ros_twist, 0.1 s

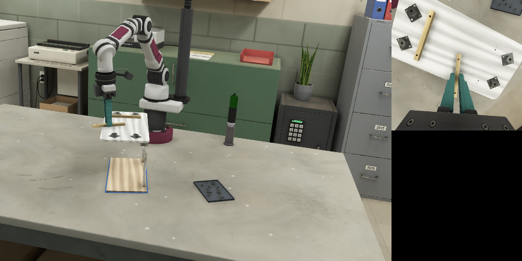R 463 -37 205, -6 6 -100, 79 61 0, 8. Camera 1778 473 669, -94 -15 -32, -19 98 9

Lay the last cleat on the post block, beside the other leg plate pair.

twist: {linear: {x: 0.004, y: 0.010, z: 0.035}, angular: {x: 0.00, y: 0.00, z: 0.00}}
gripper: {position: 0.006}
